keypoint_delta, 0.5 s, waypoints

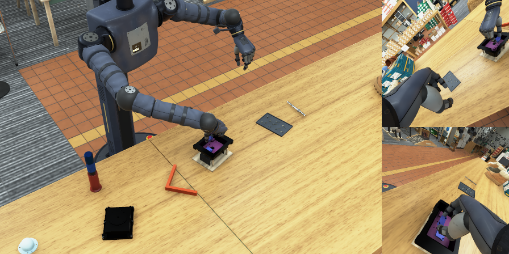R 76 1305 1376, -16 98 12, 60 0 80, 13, tips 16 25 124, 16 62 125, 6 44 67, -10 41 59, -21 41 54. L 226 1154 1693, 1 100 0, -58 0 82, 16, tips 15 -25 125, 15 -69 125, 7 -43 74, -10 -40 66, -22 -39 59. Base. Camera 1415, 0 67 74, 100 1 0

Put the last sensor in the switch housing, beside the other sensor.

R499524501510500509494500489t501506499i501494499m500500500r500500500l500500500 L499500499503499497498499505t500500500i500500500m499500500r500499499l500500500 B500500500
